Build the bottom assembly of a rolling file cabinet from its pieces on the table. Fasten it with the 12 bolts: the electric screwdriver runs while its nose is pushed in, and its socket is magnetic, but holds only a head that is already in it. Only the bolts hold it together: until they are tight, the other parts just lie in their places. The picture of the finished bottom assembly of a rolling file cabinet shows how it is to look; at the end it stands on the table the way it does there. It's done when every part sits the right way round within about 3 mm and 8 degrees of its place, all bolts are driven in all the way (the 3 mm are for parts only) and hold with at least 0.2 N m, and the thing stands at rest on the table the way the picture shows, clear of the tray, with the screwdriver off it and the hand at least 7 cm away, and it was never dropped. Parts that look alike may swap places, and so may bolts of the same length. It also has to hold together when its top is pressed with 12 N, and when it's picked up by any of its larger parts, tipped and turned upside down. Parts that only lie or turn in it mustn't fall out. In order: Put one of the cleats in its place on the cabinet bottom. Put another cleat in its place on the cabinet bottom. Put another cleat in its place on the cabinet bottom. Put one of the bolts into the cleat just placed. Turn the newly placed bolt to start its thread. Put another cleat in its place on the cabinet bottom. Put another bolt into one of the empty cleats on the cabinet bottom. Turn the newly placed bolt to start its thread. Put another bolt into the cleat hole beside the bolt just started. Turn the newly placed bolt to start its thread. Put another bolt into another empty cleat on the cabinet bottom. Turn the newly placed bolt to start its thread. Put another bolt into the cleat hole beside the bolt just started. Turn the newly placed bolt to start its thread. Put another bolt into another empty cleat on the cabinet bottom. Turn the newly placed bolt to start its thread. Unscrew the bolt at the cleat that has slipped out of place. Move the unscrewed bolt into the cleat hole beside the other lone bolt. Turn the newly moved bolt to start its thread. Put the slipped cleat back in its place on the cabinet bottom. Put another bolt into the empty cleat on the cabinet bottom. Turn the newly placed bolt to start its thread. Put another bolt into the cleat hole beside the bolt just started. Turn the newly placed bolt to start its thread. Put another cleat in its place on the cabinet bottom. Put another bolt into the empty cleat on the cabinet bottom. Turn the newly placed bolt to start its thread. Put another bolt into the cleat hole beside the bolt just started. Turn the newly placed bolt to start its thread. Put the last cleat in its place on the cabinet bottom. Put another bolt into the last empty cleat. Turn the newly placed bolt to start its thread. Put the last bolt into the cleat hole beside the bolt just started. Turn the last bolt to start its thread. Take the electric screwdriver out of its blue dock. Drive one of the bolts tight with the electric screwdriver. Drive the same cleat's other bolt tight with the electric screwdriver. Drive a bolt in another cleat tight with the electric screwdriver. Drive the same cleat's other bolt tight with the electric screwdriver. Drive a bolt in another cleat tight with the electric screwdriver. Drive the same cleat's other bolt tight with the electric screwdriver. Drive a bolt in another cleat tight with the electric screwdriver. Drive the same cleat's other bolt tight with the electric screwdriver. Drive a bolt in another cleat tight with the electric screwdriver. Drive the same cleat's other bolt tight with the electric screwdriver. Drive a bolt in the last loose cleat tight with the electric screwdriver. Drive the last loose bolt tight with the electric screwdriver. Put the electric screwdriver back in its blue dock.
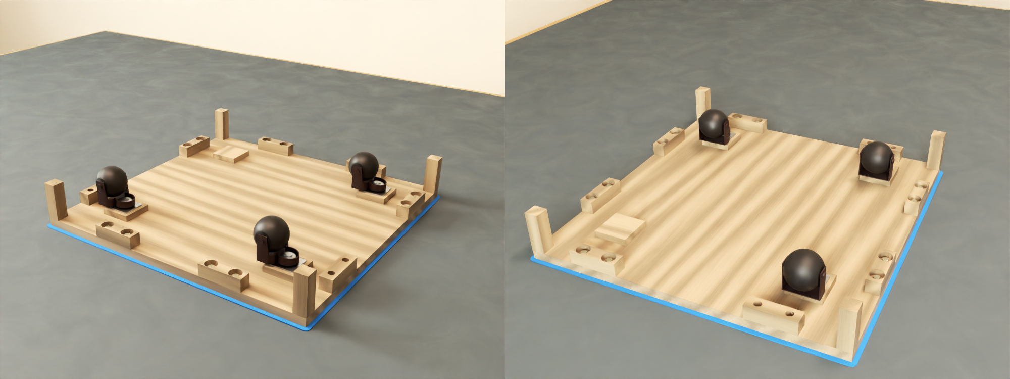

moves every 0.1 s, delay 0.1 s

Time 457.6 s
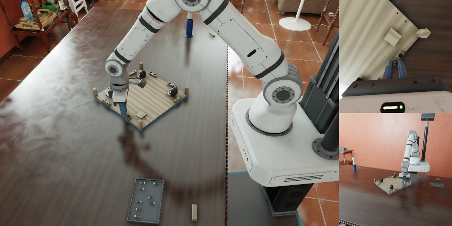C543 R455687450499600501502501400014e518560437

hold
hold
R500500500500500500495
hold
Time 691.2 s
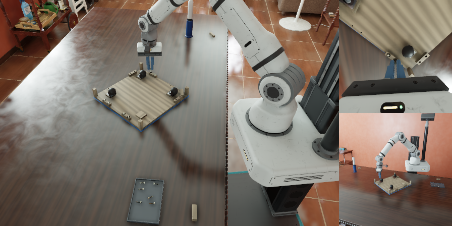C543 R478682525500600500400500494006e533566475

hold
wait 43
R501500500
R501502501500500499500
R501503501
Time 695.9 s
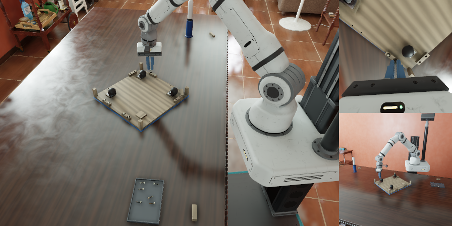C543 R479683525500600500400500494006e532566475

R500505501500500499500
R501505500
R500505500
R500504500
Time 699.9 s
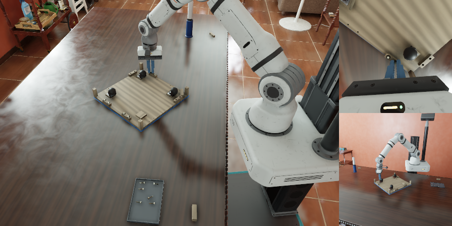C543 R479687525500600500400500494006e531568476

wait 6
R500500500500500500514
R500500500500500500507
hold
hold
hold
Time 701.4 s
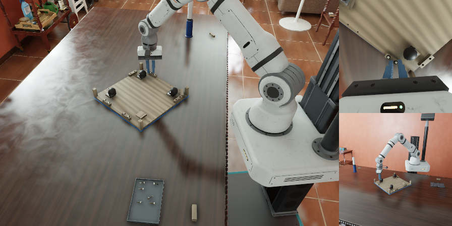C543 R479687525500600500400500494013e531568476

hold
hold
hold
hold
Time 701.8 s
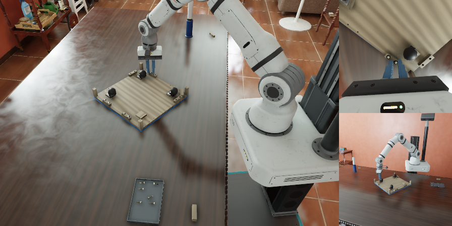C543 R479687525500600500400500494013e531568476

hold
hold
hold
hold
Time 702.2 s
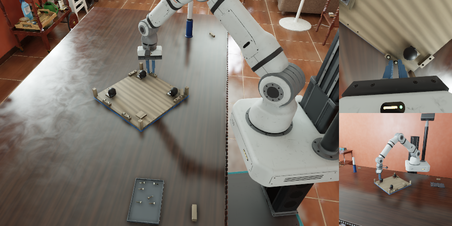C543 R479687525500600500400500494013e531568476

hold
hold
hold
hold
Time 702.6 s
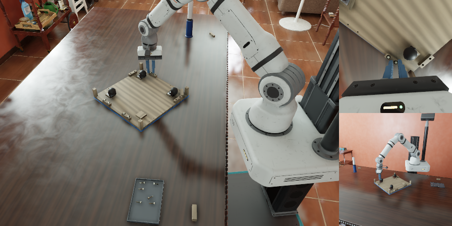C543 R479687525500600500400500494013e531568476

hold
hold
hold
R500499500500500500503
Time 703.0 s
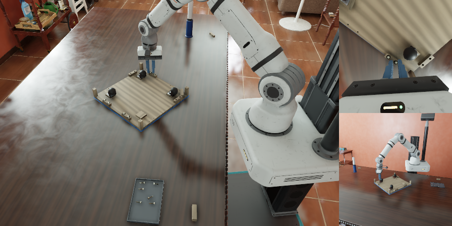C543 R479687525500600500400500494013e531568476

R500498500500501500500
R500497500500503500500
R500497500500505500500
R500498501500507500500
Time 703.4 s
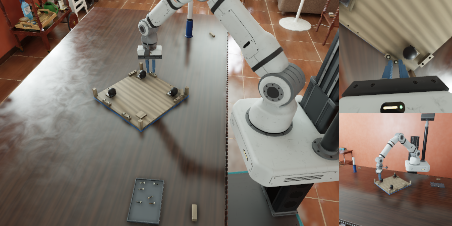C543 R479686525500600500400500497016e531568476

R500498500500510500500
R500499500500513500500
R500499500500514500500
R500499500500514500500
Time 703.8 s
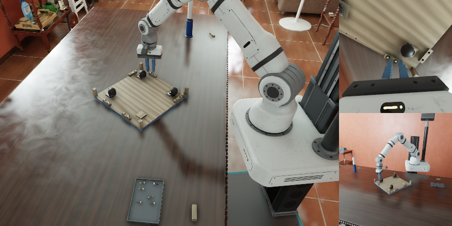C543 R479686525500600500401500513016e532567476

R500499500500513500500
R500499500500511500500
R500499500500509500500
R500499500500508500500
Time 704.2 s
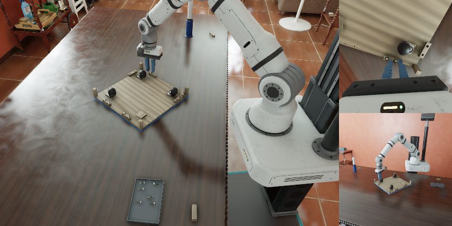C543 R479685525500600500405500532016e532567476

R500499499500506500500
R499500500500505500500
R500500500500517500500
R500500500500535500500
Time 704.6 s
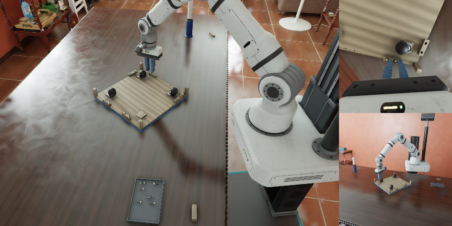C543 R479685525500600500411500546016e532567476

R500499500500547500500
R500500500500549500500
R500500500500535500500
R500500500500516500500
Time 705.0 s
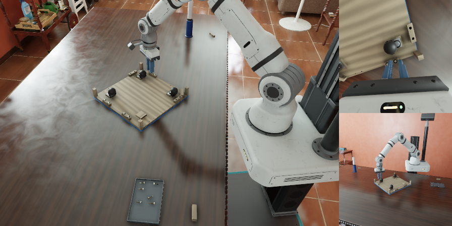C543 R479685525500600500456500590016e532567476

hold
hold
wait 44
R501500500500500500494
R501501500
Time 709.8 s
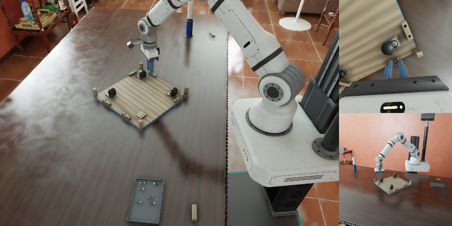C543 R479685525500600500459500591016e532567476

R501502500
R501502500500500500497
R501502501
R500502500500500500497
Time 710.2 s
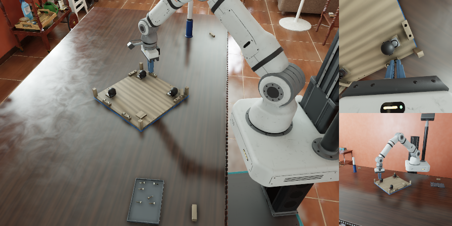C543 R479686525500600500459500591004e532568476

hold
R500501500
R501501500
R500501500
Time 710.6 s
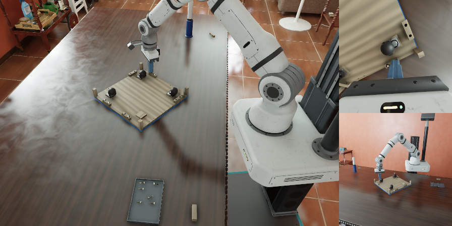C543 R479687525500600500459500591000e531568476

R500501500
R500501500
R500502500
hold
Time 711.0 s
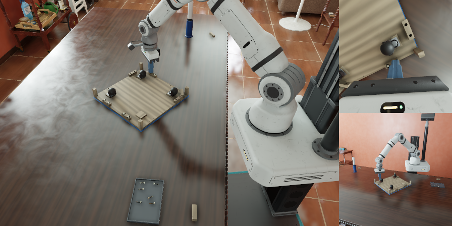C543 R479687525500600500459500591000e531568476

R500500500
hold
hold
hold
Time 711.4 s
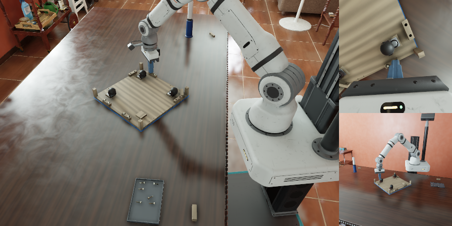C543 R479687525500600500459500591000e531568476

hold
hold
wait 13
R500501501
R500502501
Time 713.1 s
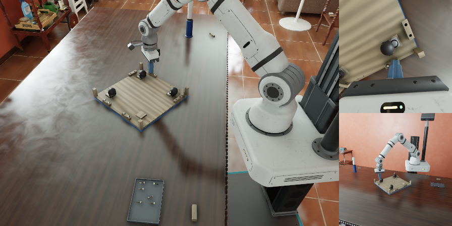C543 R479687525500600500459500591000e531568476

R501503501
hold
R501503500500497500500
R501503500500484500500
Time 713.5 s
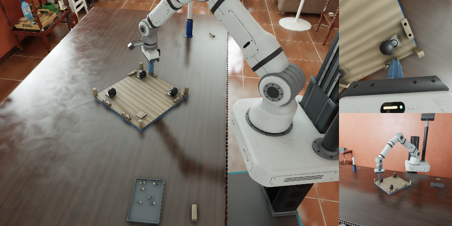C543 R479687525500600500459500591000e531568476

R501502499500471500500
R500502500500464500500
R500502500500462500500
R500502500500461500500
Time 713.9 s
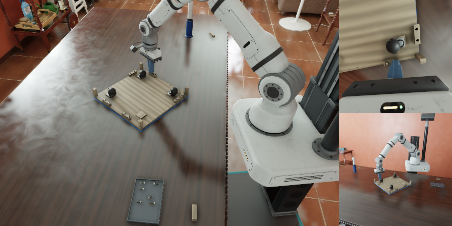C543 R479687525500600500425500566000e532568476

R500502500500464500500
R500502499500477500500
R500502499500489499500
R500502499500482499500
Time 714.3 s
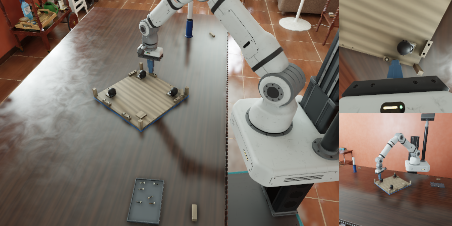C543 R479687525500600500405500530000e531568476

R500502499500468500500
R500502499500460500500
R500502499500458500500
R500502499500458500500
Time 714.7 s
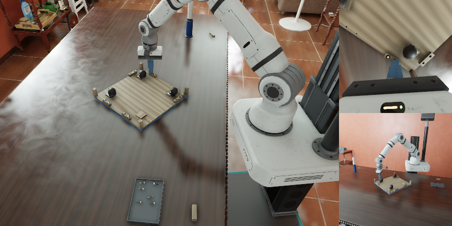C543 R479687525500600500400500492000e531568476

R501502500499462500500
R501502500499476500500
R500502500500494500500
R500502499500519499500
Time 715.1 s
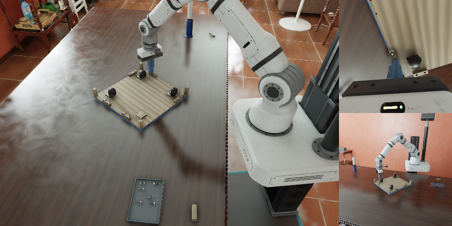C543 R479687525500600500417500445000e531568476

R500502499500541499500
R501502499500551500500
R501502499500553500500
R500502500500553500500
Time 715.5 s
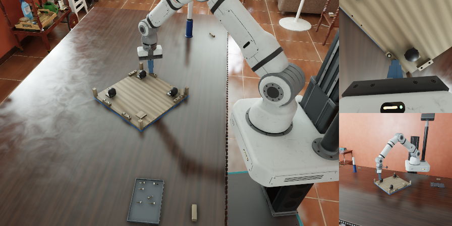C543 R479687525500600500400500499000e531568476

R500502500500553500500
R500502499500553500500
R500502499499553500500
R500501499500553500500
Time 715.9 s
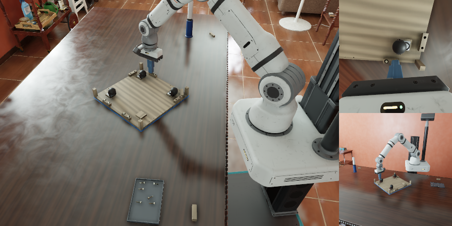C543 R479687525500600500428500569000e531568476

R499501500500553500500
R499502500500553500500
R500502500500553500500
R500502500500553500500
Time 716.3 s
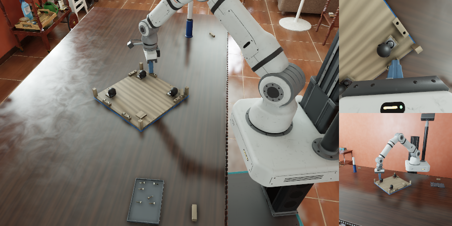C543 R479687525500600500497500600000e531568476

R499502500500553500500
R500502500500553500500
R500502500500553500500
R500502500500553500500
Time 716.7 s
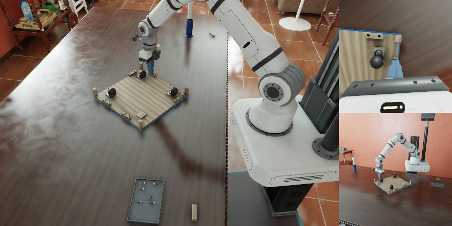C543 R479687524500600500568500573000e531568476

R500502500500553500500
R500502500500553500500
R500502500500553500500
R500502500500552500500
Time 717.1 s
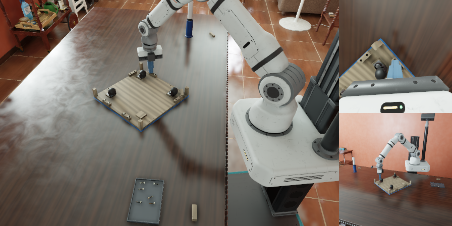C543 R479687524500600500600500504000e531568476

R500502500500552500500
R501502500500553500500
R501502500500553500500
R501502501500553500500
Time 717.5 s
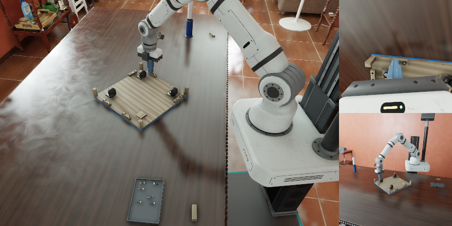C543 R478687524500600500574501433000e531568476

R501502501500553500500
R501502500500553500500
R501502500500553500500
R500502500500553500500
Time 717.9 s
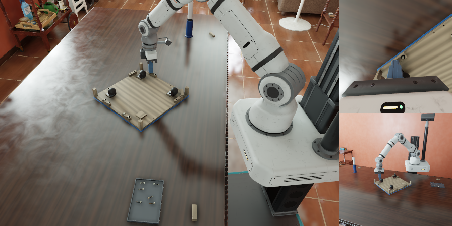C543 R478687525499600500506500400000e531568476

R500502500500549500500
R500501500500531499500
R500501500500512499500
hold
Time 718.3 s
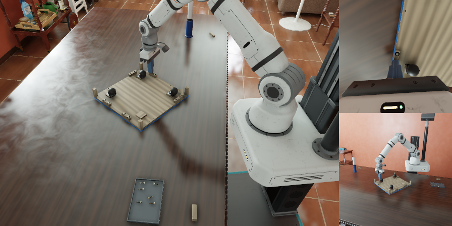C543 R478687525500600500452500413000e531568476

hold
hold
hold
hold
hold
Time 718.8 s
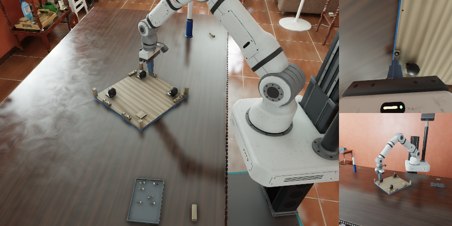C543 R478687525500600500451500413000e531568476

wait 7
R501500500
R501498500500500500514
hold
hold
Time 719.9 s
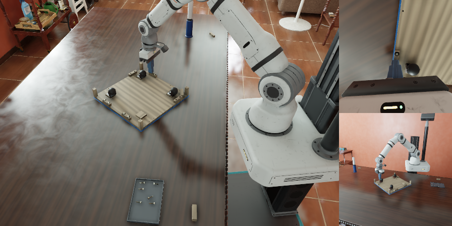C543 R479687525500600500451500413007e531568476

hold
R500500500
R500502500
R500503500
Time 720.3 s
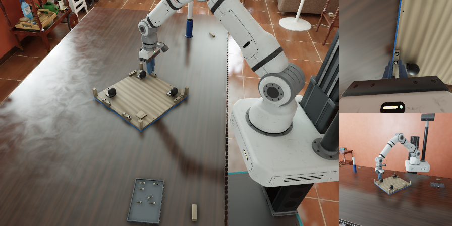C543 R479687525500600500451500413014e531568476

R500502500
hold
R500500500500500500495
hold
R500500500500500500495
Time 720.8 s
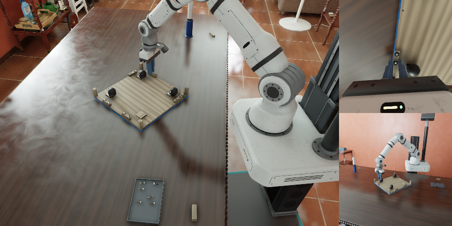C543 R478688525500600500451500413011e531569476

R500500500500500500496
hold
R500500500500500500497
hold
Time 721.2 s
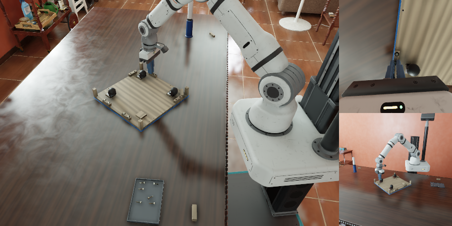C543 R478688525500600500451500413005e531569476

hold
R501500500500500500504
hold
hold
hold
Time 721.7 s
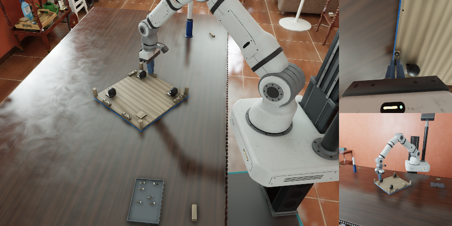C543 R478688525500600500451500413005e531569476

R500500500500500500500
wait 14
R501499500
R501498500
R500500500
hold
hold
hold
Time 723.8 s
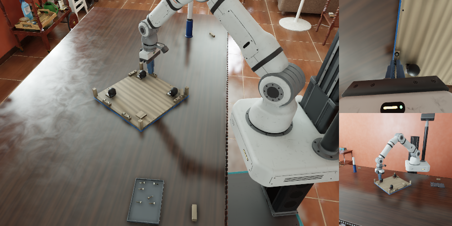C543 R478688525500600500451500413005e531569476

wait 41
R501500500500500500514
R501500500500500500508
hold
hold
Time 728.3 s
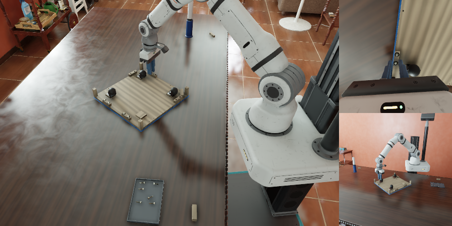C543 R479688525500600500451500413014e531568476

hold
R500498500
R500497500
R499495500
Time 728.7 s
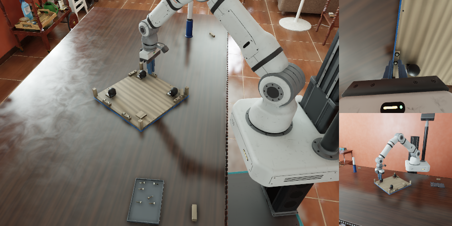C543 R479687525500600500451500413013e531568476

R499495500
R500495500
R501495500500499500500
R501496500500485500500
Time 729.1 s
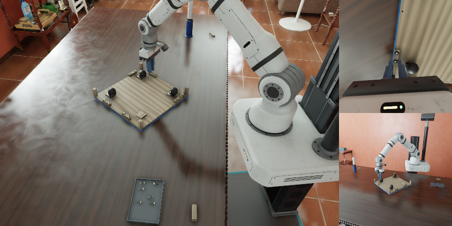C543 R478685525500600500452500413013e532567476

R500499500500467500500
R500500500500457500500
R500500500500455500500
R500500500500455500500
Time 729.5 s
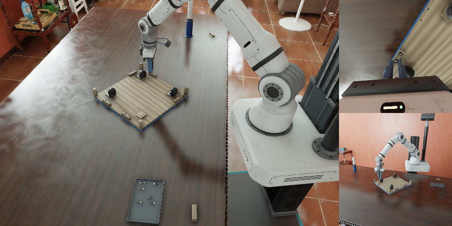C543 R478685525500600501506501400013e532567476

R500500500500456500500
R500500500500470500500
R500500500500488500500
hold
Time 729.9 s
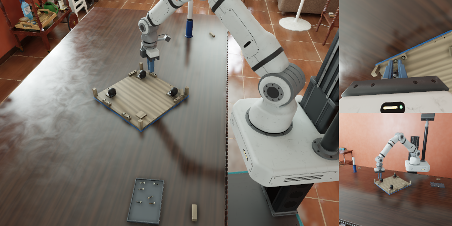C543 R478685524499600501547501412013e532567476

R500500500500500500500
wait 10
R501498499500499500500
R503496498500498500500
R506494495500495500500
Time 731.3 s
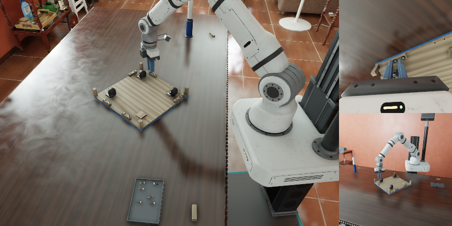C543 R479684524499600501549501413013e532566475

R510494492500492500500
R514495488500489500509
R517496485500487500500
R519496483500484500500
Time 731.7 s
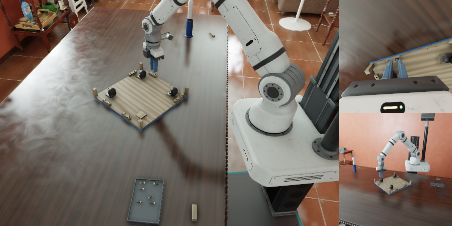C543 R485682519499600501561501421022e536561472

R522496482500482500500
R523496481500482500500
R522497479499482499500
R521498479499482499500
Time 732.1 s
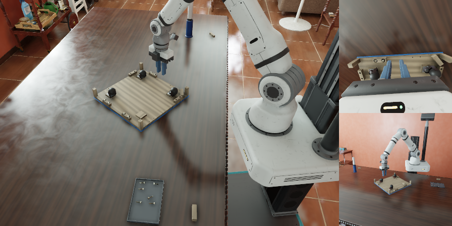C543 R493681512499600501578502437022e540555469

R522498480500481500500
R524497480500481500500
R523497481500482500500
R521498482500482500500
